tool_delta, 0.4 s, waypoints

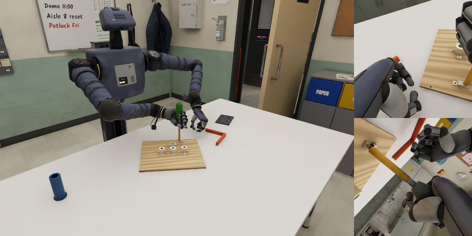R 44 484 998, 55 8 -83, 82 15 56, 0, tips 36 62 104, 19 34 73, 5 33 73, -9 28 69, -21 28 68. L 106 582 1113, -30 91 -29, -69 0 72, 3, tips 18 -34 106, 18 -60 108, 6 -43 74, -10 -40 66, -22 -39 59. Camera 624, 0 41 91, 100 0 0

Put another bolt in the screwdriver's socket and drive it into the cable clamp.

R496499499500501500500t498504498i501510483m499512483r498516486l500511476 L500500500500500500499t500499501i500501500m500500500r500500500l500500500
